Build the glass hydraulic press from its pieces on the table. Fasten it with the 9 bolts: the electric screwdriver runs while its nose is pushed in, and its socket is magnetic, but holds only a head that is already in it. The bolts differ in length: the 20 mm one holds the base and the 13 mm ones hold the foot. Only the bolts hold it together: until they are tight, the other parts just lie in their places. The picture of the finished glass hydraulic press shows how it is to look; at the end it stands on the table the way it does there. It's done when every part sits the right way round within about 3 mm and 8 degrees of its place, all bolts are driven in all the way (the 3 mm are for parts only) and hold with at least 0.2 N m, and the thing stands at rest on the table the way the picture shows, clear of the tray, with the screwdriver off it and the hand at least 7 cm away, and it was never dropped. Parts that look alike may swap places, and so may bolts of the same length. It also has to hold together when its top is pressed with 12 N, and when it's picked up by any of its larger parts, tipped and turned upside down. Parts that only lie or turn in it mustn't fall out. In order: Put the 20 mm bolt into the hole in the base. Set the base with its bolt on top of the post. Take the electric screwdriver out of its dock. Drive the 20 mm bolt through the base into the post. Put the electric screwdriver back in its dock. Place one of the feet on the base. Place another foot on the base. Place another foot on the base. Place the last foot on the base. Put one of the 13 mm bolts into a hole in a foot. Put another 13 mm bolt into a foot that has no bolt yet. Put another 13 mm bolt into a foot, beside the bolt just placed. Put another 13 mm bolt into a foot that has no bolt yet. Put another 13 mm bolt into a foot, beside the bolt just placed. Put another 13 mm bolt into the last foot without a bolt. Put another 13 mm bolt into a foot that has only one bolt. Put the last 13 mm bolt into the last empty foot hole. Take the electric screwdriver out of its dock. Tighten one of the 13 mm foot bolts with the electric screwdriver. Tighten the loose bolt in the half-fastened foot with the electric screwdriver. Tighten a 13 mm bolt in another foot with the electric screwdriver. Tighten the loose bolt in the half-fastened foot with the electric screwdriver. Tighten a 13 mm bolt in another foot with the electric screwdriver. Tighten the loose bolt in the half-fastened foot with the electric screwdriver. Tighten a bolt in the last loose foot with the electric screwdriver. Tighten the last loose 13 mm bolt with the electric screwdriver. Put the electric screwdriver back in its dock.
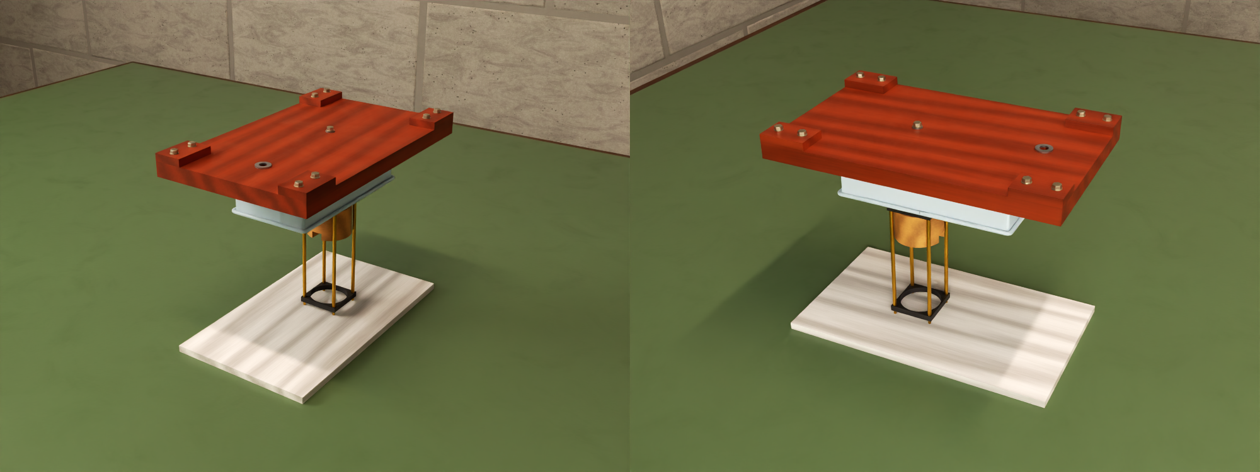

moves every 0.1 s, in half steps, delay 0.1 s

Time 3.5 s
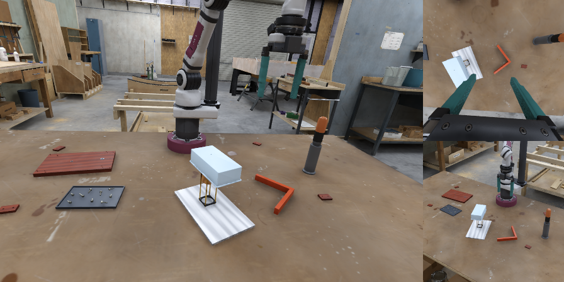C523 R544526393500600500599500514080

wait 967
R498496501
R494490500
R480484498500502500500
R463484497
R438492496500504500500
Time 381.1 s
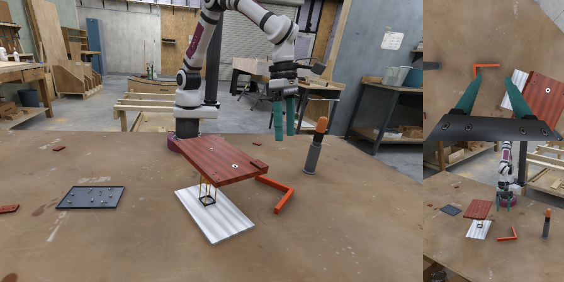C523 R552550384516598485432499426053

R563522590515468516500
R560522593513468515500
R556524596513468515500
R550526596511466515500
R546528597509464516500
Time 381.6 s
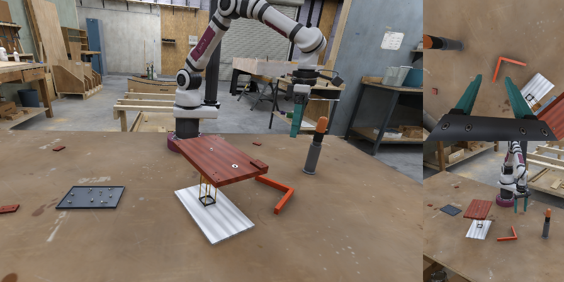C523 R568556408502600498455499411053

R540530598508464514500
R535532600507464515500
R528532600506464513500
R522534600505462511500
R516534600503462511500
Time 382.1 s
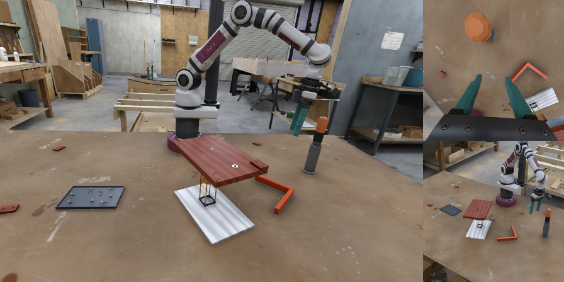C523 R577563433488599501486499401053

R509538600502460512500
R506538601501458510500
R497540601502458508500
R489542600502458506500
R482544598500456506500
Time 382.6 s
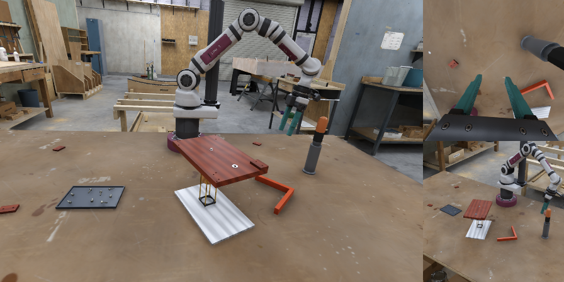C523 R578573459480598494523499403053

R477548595500454506500
R472552592501452504500
R465552590501452504500
R458552582501454502500
R453554571501456502500
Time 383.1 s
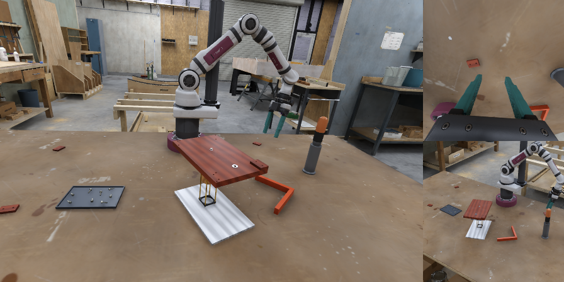C523 R570586483480597483561499421053

R456554555502462501500
R465550538502472501500
R477538522502484501500
R488522510
R497512503502498499500
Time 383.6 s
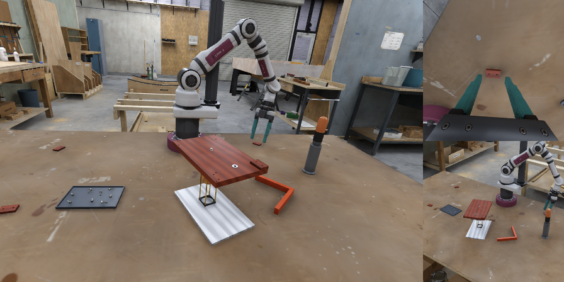C523 R562598493484596479579500439053

hold
hold
hold
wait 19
R500504500
R501508502
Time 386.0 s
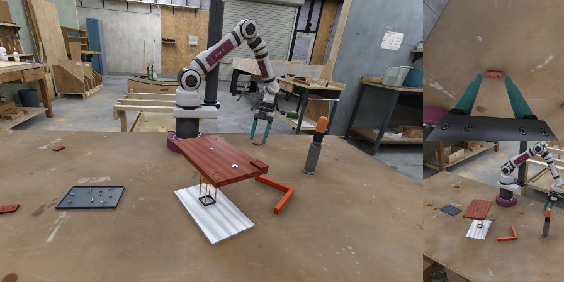C523 R562599493485597479579500439053

R501510502
R501510502
R502510499
hold
R500504500
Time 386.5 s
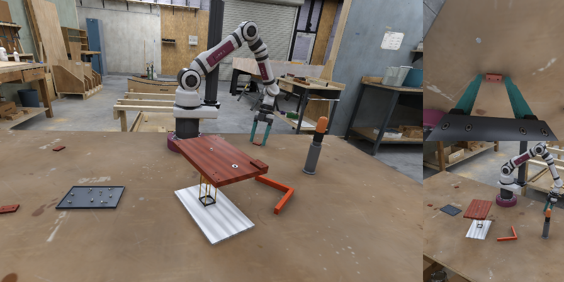C523 R562601493485597479579500439053

hold
R500500500
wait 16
R500500500500500500494
hold
hold
R500500500500500500504
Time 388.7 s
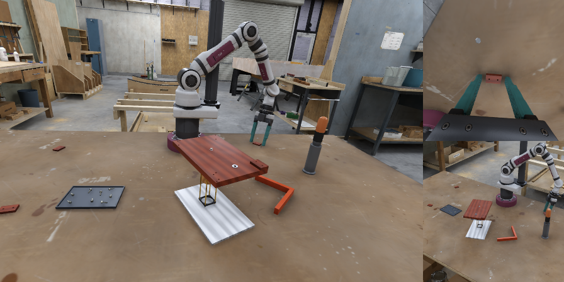C523 R562601493485597479579500439052

R500500500500500500504
R500500500500500500504
R500500500500500500504
R500500500500500500504
R500500500500500500504
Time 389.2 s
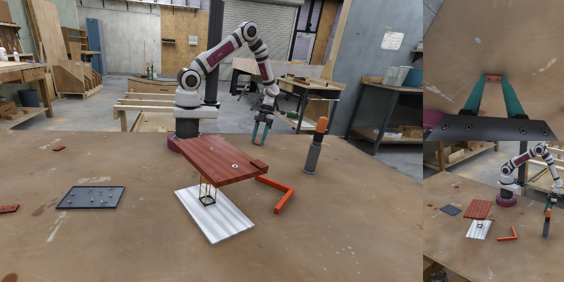C523 R562601493485597479579500439035

hold
hold
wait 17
R500496500
R501488498
R508476491
